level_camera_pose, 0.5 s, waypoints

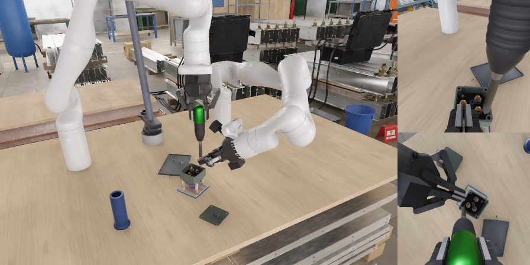R -11 331 833, 0 100 0, -100 0 8, 32. L 4 465 784, -71 54 45, 54 1 84, 2. Camera 605, -1 43 90, 100 3 0
R497583458500600500400500508032 L501616446429554545554501584002

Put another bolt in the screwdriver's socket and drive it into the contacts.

R497586459500600500400500508000 L501616446429554545554501584006
